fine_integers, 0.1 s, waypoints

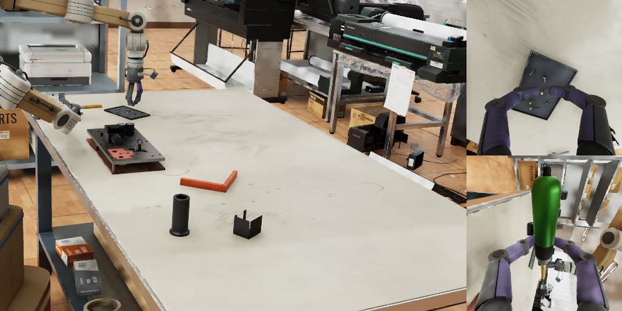R 307 115 849, -27 95 -15, -8 14 99, 27, tips 0 -22 146, 0 22 146. L 500 415 798, 0 1 -100, -24 -97 -1, 12, tips 0 15 130, 0 -14 131. Base. Camera 806 -1965 1457, 3 94 -33, 100 0 8
30725,11515,84945,3564,-22436,-19327,2684,0,-2180,14554,0,2164,14592,50035,41456,79803,-31098,3847,-48,1250,0,1467,13013,0,-1443,13060,0,0,0

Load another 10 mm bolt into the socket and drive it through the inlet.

30832,11455,85102,3509,-22445,-19328,1247,0,669,13230,0,-1878,12317,50035,41456,79403,-31175,3902,-45,735,0,1101,12865,0,-1040,12860,-26,69,-10
